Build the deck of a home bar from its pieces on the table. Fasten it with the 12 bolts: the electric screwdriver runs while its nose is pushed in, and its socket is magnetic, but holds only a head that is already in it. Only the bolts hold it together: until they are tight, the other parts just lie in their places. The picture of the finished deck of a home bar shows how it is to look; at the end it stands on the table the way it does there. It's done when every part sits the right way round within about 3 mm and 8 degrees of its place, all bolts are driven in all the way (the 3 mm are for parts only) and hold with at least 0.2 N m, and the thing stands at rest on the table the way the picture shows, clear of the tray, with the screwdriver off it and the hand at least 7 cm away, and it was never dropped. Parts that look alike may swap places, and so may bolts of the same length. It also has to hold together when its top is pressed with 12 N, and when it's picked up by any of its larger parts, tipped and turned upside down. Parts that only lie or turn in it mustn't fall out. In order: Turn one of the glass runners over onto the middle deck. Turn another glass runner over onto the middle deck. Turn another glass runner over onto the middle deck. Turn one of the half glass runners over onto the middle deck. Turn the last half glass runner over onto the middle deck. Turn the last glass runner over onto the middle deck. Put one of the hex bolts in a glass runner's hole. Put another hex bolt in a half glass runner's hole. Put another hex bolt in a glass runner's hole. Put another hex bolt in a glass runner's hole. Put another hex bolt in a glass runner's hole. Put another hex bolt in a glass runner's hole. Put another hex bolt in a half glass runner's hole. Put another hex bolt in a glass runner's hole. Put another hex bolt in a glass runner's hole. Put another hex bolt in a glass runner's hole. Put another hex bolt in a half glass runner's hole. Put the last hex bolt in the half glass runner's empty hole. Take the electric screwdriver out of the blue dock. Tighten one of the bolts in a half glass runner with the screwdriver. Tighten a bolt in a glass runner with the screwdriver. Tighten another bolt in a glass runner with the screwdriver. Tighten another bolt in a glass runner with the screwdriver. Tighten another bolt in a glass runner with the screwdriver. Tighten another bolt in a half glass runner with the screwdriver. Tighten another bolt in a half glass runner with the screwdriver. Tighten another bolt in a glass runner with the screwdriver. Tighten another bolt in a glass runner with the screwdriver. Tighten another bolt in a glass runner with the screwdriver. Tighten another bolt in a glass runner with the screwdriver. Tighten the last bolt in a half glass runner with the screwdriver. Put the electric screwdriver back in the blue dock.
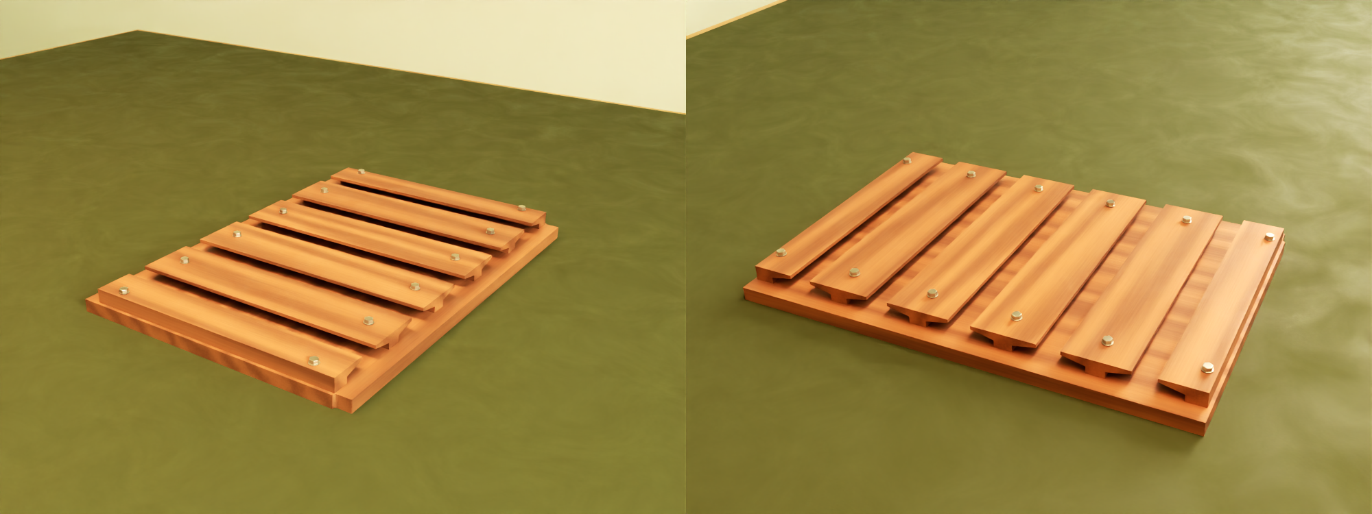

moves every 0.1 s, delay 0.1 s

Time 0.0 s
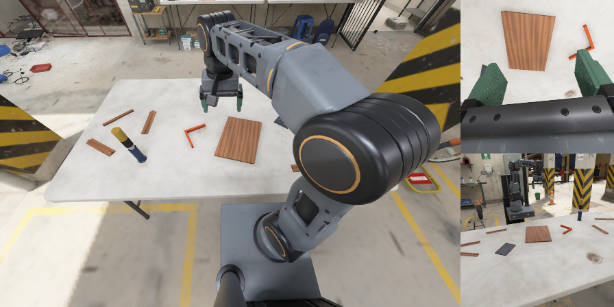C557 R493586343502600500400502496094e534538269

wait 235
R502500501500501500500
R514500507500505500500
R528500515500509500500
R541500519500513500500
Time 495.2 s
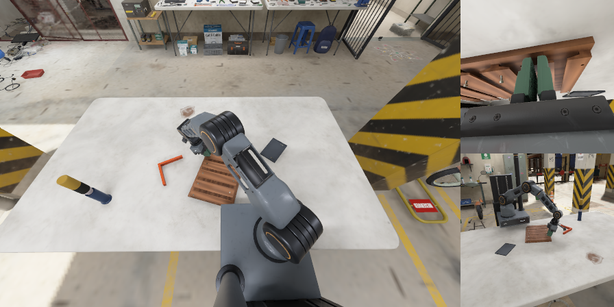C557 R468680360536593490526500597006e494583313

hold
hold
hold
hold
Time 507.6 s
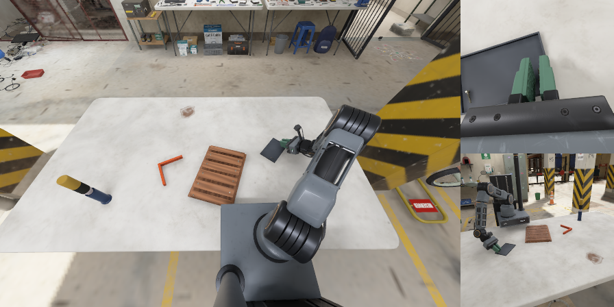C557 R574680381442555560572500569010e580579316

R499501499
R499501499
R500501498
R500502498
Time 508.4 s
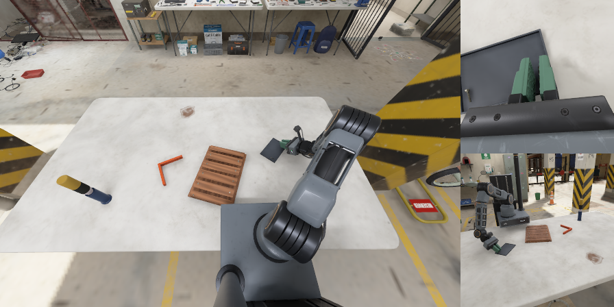C557 R574681380442555560572500569010e580580316

R500500500
hold
hold
hold
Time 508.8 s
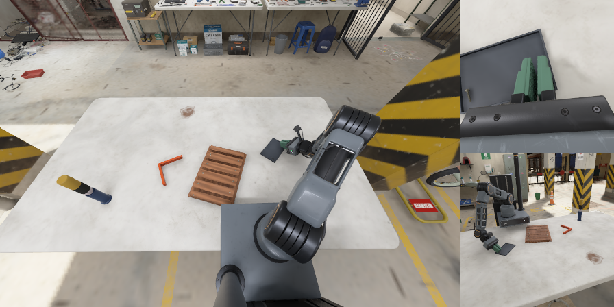C557 R574681380442555560572500569006e580580316

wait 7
R500499500
R500495500
R498490501500500499500
R492483501498499497500
R482480501495498495500
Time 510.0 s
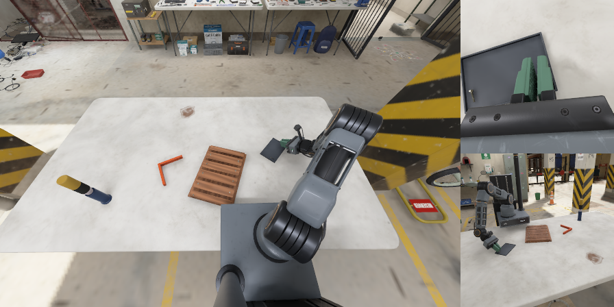C557 R573678380442555560572500569006e579578316

R467482500492497491500
R456486499490497487500
R451489498488497486500
R452491498488496486500
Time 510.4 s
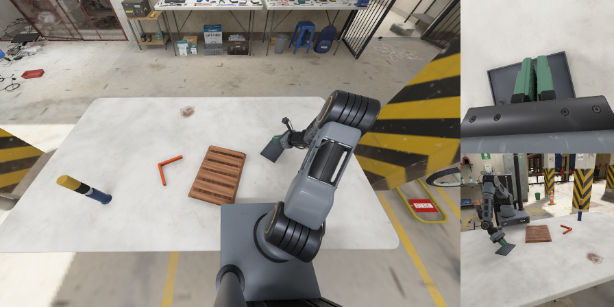C557 R559672380450570551569498572006e568567314

R452492498488496486500
R452493497488496486500
R453493497488497486500
R455494498489497487500
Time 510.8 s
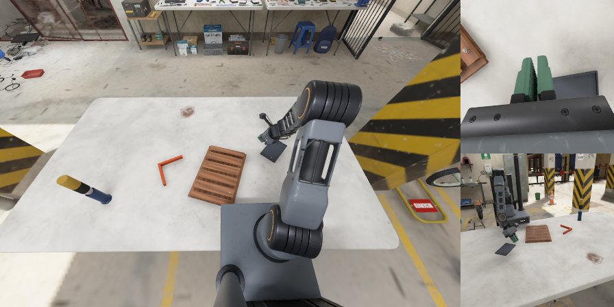C557 R539669379463587534564497576006e551558312

R457496499490497488500
R460499498490497489500
R459499498489497488500
R456499498488497487500
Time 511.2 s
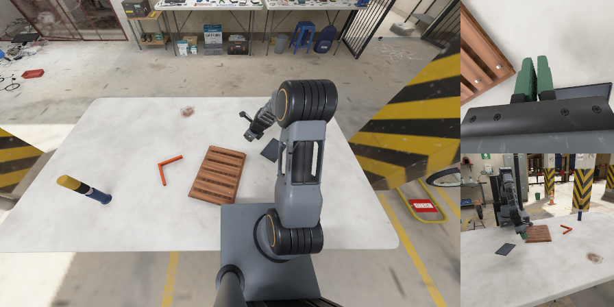C557 R522667378479596520560497580006e538557311

R454500499488497486500
R453502499488497485500
R453504498488497486500
R453505497489497486500
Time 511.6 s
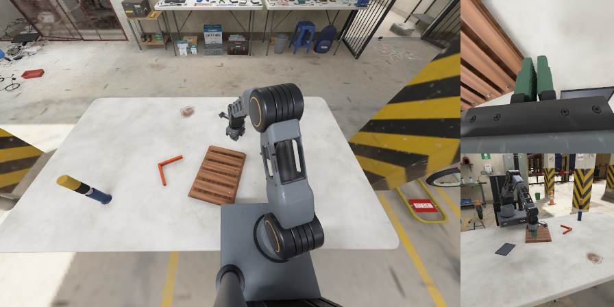C557 R502667378500600502556498583006e524562314

R453505496488497486500
R453506496488497486500
R455509496489497487500
R461512496490497489500
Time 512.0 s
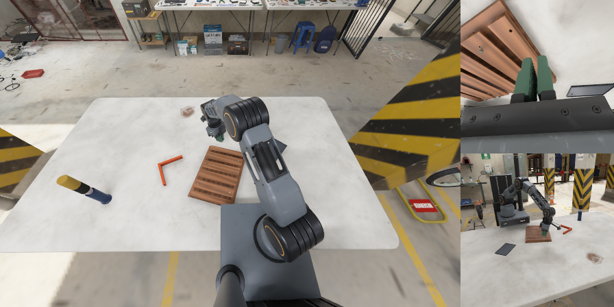C557 R485669376518598488553501585006e509575318

R472515497493498492500
R484516498496498495500
R494514500
R498510500
